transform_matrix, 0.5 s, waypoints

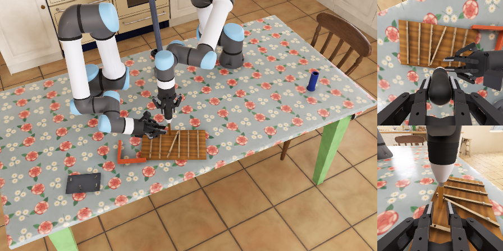R 449 -191 827, 16 90 -41, 99 -17 1, 26. L 459 -152 952, 4 -2 -100, -31 -95 0, 35. Camera 1603 -565 2151, -62 28 -73, 42 91 -1
right matrix: 0.065 0.985 0.159 0.449 0.401 -0.172 0.900 -0.191 0.914 0.006 -0.406 0.827; gripper: 0.026
left matrix: 0.950 -0.311 0.037 0.459 -0.311 -0.950 -0.015 -0.152 0.040 0.003 -0.999 0.952; gripper: 0.035

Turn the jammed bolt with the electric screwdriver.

right matrix: 0.065 0.985 0.160 0.449 0.401 -0.172 0.900 -0.191 0.914 0.005 -0.406 0.827
left matrix: 0.989 0.140 0.052 0.458 0.139 -0.990 0.007 -0.152 0.052 0.000 -0.999 0.952; gripper: 0.025
